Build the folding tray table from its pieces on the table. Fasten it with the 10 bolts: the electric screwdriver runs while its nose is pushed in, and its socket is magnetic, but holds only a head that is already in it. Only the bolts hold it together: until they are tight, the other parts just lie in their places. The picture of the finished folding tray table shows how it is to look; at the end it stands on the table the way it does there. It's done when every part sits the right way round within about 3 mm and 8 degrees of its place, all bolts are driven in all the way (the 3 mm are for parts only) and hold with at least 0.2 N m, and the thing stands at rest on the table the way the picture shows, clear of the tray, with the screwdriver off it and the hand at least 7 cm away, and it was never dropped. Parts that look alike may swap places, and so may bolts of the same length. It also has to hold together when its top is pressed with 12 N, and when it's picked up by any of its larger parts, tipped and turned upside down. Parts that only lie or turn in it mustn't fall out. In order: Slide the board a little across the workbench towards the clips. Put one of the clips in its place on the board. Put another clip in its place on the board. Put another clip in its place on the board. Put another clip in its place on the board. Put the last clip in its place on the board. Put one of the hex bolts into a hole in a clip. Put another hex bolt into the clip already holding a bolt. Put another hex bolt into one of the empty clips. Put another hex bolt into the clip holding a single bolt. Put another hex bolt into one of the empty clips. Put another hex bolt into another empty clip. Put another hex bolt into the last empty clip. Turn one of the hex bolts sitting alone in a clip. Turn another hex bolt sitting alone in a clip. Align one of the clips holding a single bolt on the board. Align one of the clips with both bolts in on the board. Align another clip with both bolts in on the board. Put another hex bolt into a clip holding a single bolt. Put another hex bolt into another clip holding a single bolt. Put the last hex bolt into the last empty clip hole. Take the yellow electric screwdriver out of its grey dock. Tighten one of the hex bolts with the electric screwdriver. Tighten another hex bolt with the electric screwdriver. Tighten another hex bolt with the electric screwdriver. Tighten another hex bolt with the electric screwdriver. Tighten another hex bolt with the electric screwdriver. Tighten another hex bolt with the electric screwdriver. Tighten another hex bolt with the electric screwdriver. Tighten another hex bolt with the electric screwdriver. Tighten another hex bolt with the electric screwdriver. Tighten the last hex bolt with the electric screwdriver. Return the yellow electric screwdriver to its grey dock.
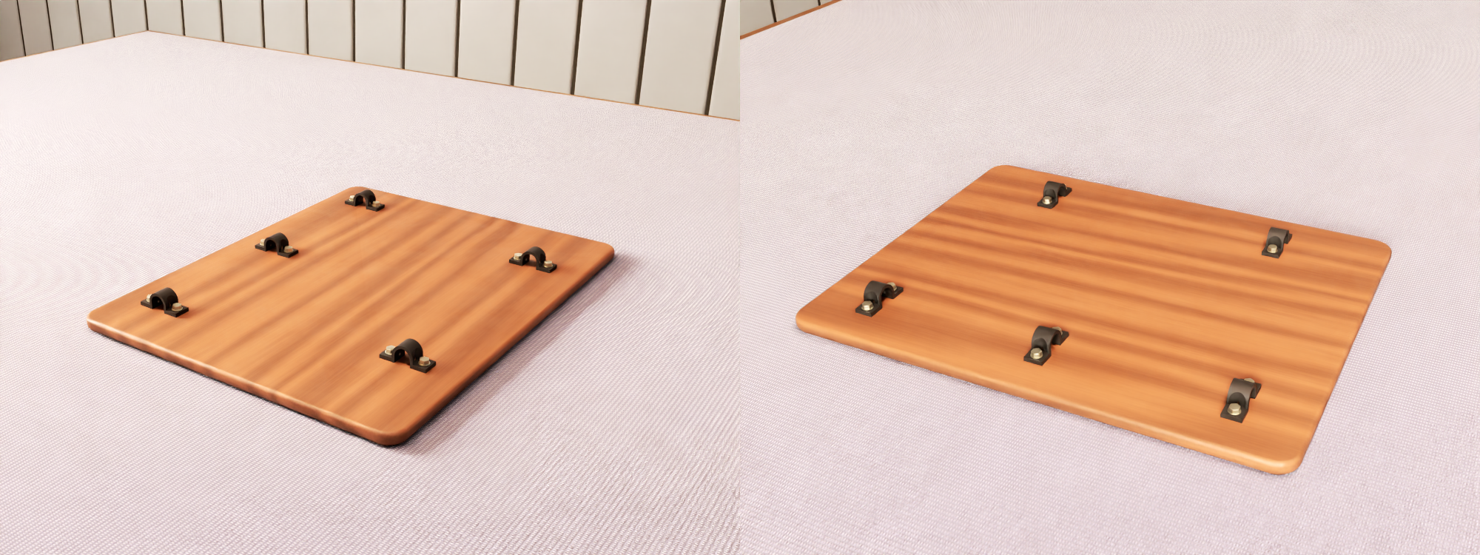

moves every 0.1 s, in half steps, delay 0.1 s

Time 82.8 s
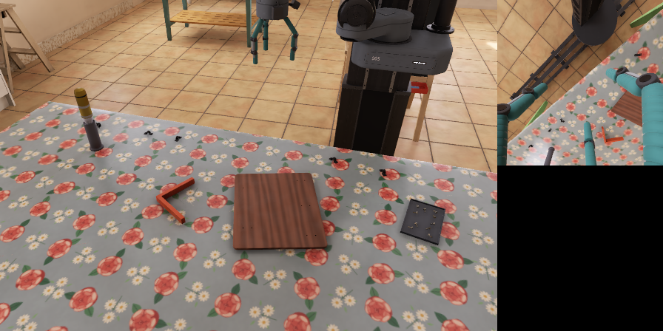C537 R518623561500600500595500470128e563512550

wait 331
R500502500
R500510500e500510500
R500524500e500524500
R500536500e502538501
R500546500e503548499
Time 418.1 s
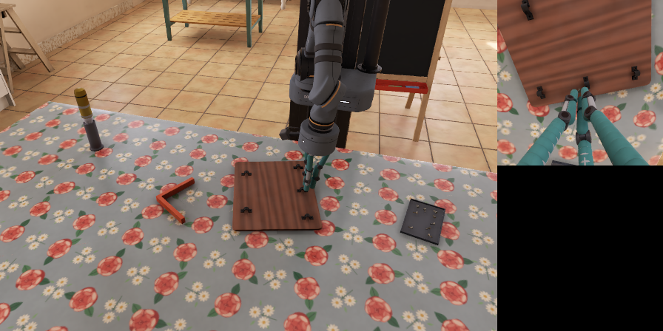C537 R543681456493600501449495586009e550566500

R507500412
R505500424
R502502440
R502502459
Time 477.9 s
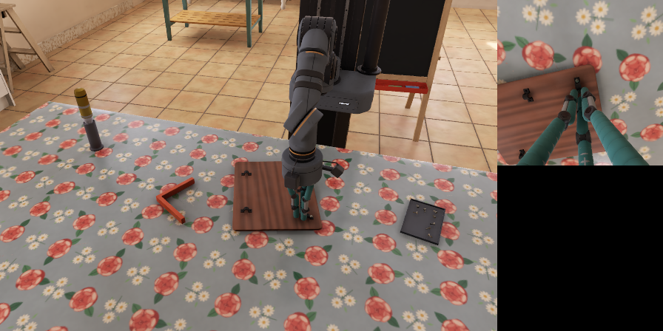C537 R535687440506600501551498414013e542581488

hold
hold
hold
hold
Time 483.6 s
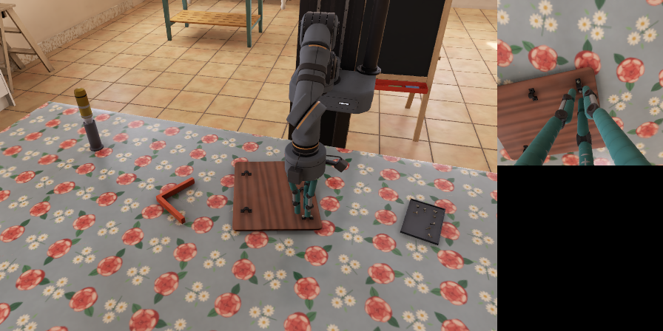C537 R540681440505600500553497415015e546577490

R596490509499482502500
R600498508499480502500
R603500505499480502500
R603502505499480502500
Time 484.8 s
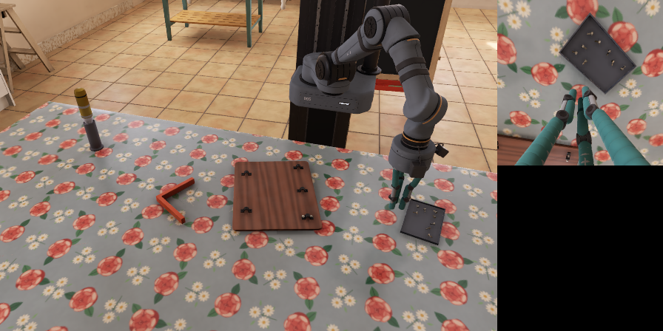C537 R609682445500600500586500449015e589577492

R570504503499486502500
R548502500500490500500
R532500499500494500500
R516500501
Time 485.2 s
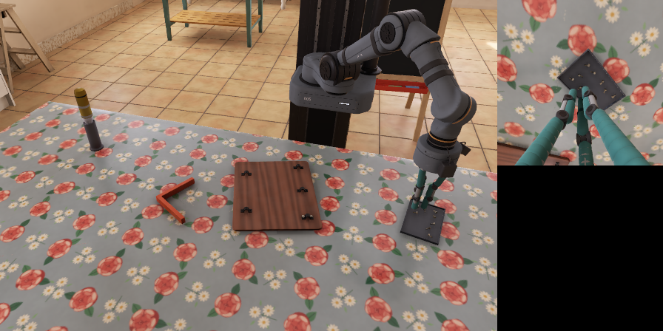C537 R618683445499600500589501454015e597580492

hold
hold
hold
hold
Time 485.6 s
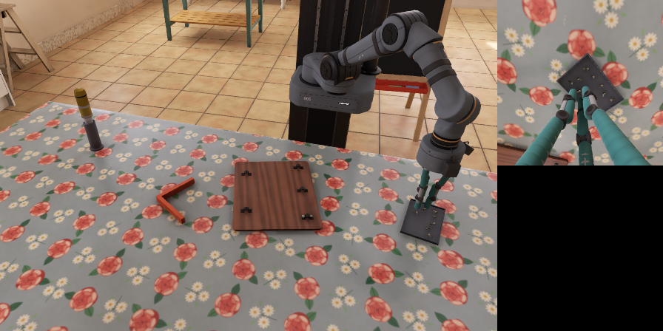C537 R619683445499600500589501454015e597580492

hold
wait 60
R500506500
R503522497
R504540495497500501500
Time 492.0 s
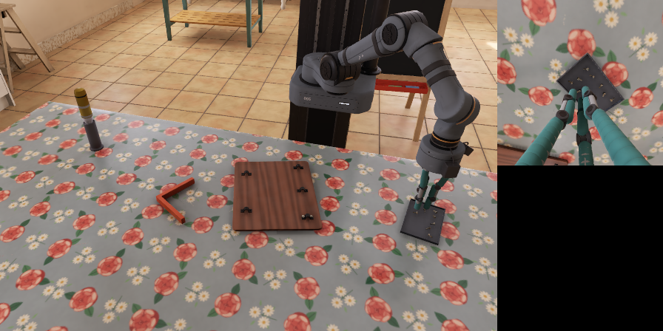C537 R619686445499600500589501454015e597581491

R504538495
R503518499
hold
hold
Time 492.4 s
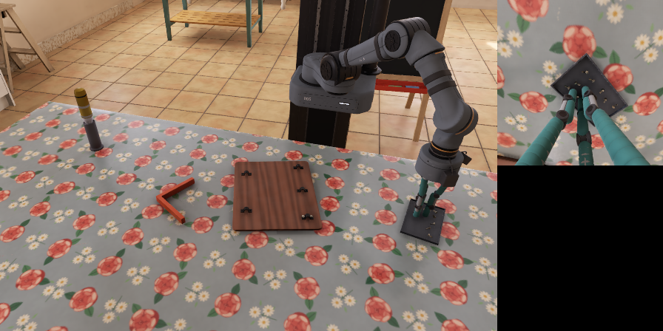C537 R619689444498600499589501454015e599583490

hold
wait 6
R500502500
hold
hold
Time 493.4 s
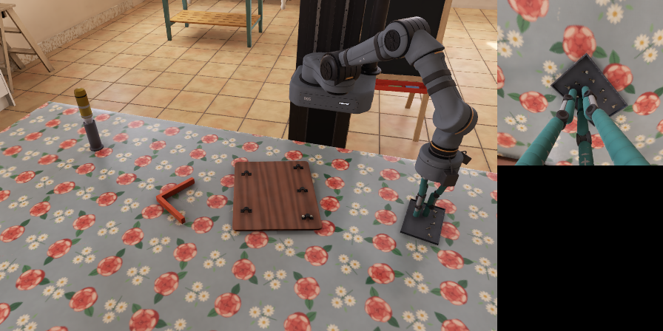C537 R619690444499600499589501454015e599583490

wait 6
R500500500500500500493
hold
hold
hold
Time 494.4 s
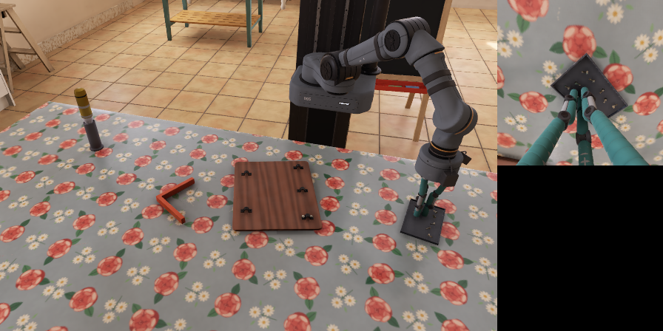C537 R619690444499600499589501454010e599583490

hold
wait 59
R502492501
R500478500
R490466505503486505500
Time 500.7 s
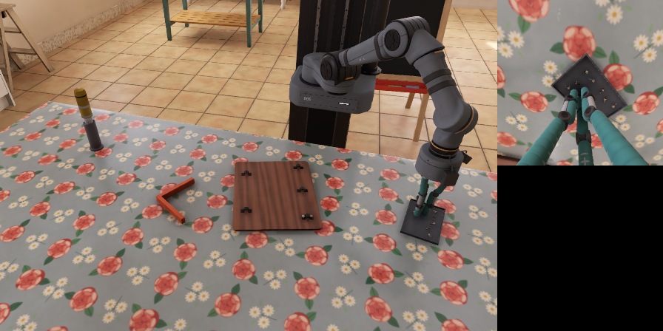C537 R619686445498600499590501456010e598582490

R475462513505470512500
R462470520509456518500
R455482524514446521500
R450492526518438522500
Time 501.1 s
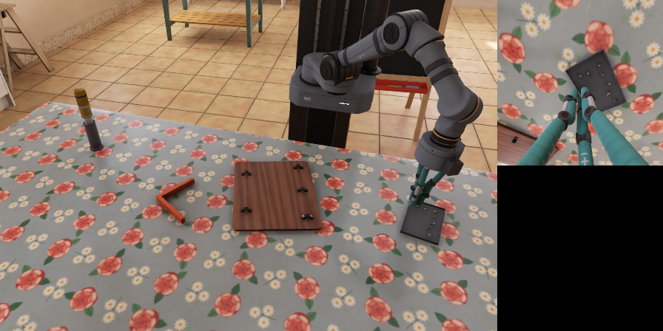C537 R611681449485599503598515489010e598580492

R447498527521436521500
R444498526525436520500
R444500524527438521500
R446500525529438520500
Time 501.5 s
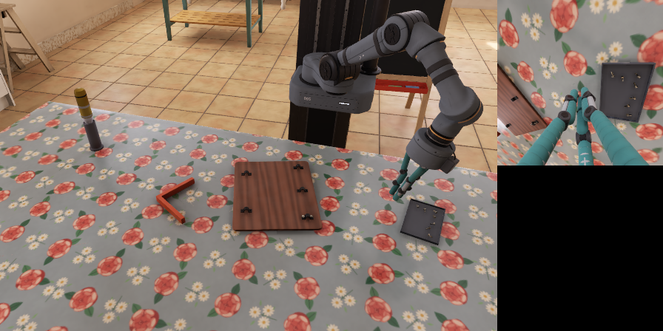C537 R600680453470595508591526533010e599581492

R447498527532440518500
R447498527534442517500
R447500527536442518500
R445502527541444517500
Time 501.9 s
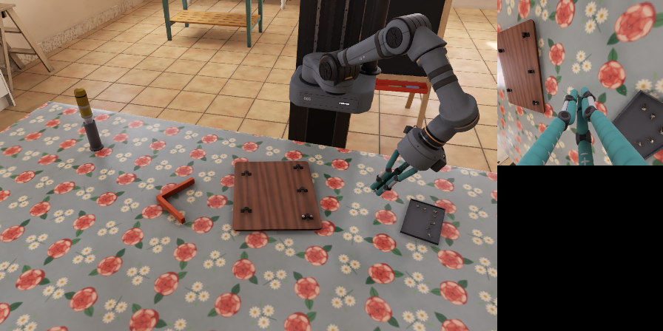C537 R589680459453587514563522575010e600583491

R445502527543446516500
R445500527546448514500
R447498527548448513500
R447500527551450512500
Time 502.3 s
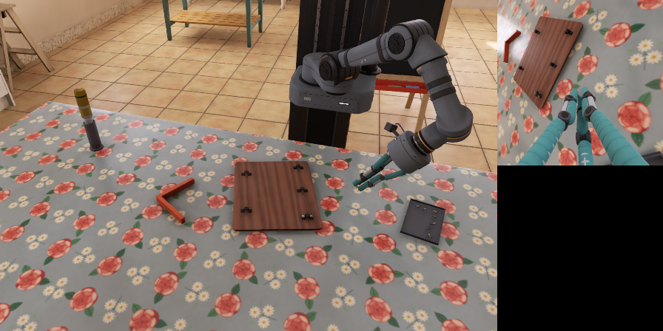C537 R577680465437575519527498596010e601586489

R447502527551454510500
R445504529553456511500
R445504529556458509500
R447502527558462510500
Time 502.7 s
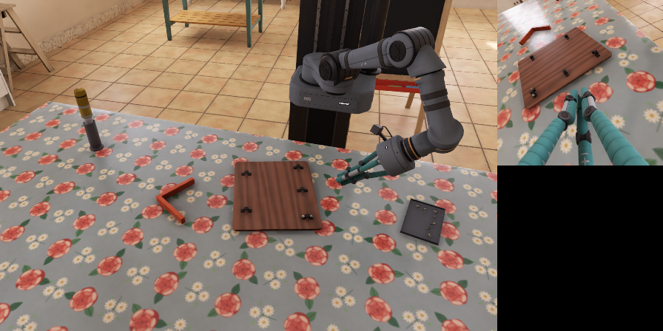C537 R564681471423559524493455589010e602591487

R448500526560464508500
R448498526563466507500
R448498526563468507500
R448500526563472507500
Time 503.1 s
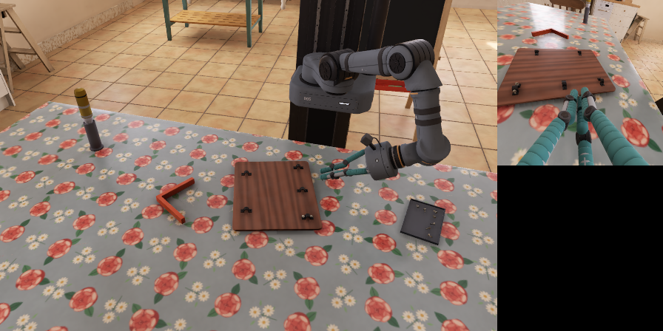C537 R553680476415544527479423560010e602597483

R450502526563474505500
R453504523558478503500
R459508523551484505500
R469514518539490504500
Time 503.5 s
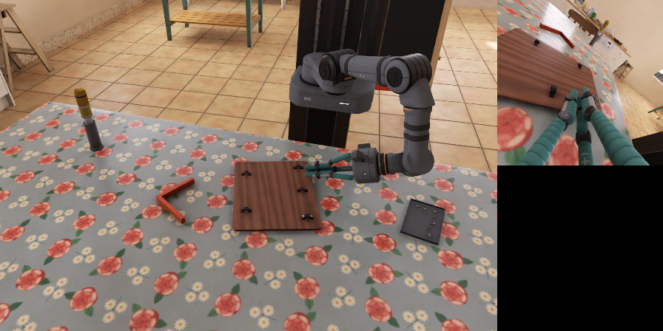C537 R543681481409528529476405518010e601606480

R481522509525494501500
R488522505513496500500
R495520503
R500512500500500500500
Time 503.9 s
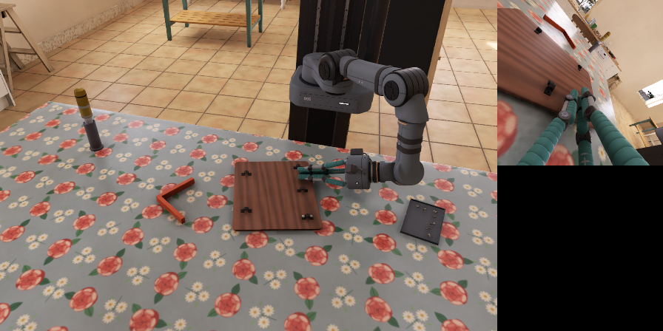C537 R540686482407524529477403505010e601612478

hold
hold
hold
hold
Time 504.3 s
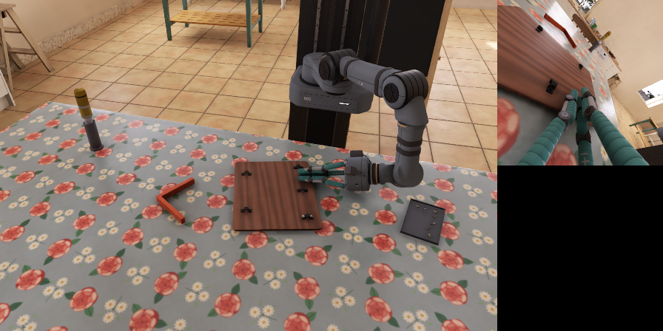C537 R540686482407524529477403506010e601613478

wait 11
R500504500
hold
hold
hold
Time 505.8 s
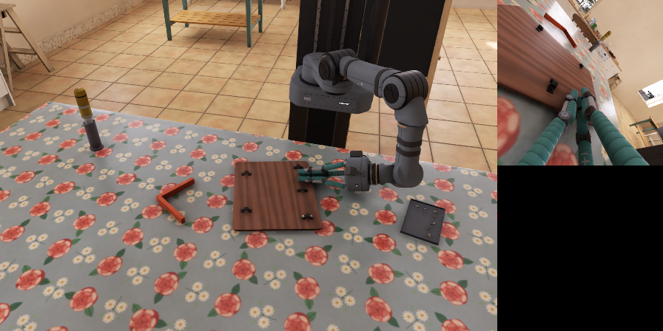C537 R540687482407524529477403506010e601613478

hold
hold
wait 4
R500502500
hold
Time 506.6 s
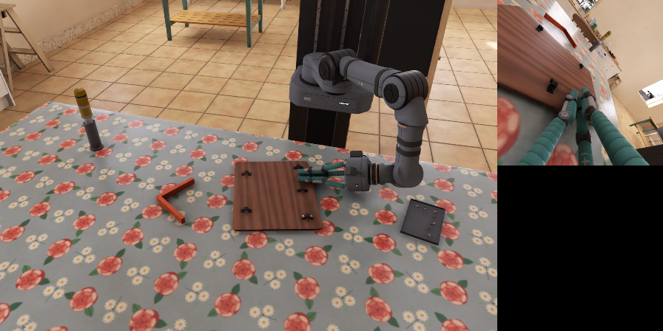C537 R540687482407524529477403506010e601614478

hold
hold
hold
hold
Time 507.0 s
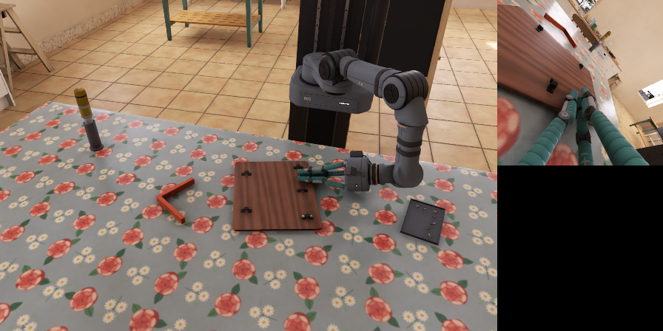C537 R540687482407523529477403506010e601614478

hold
hold
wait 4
R500502500500500500505
hold
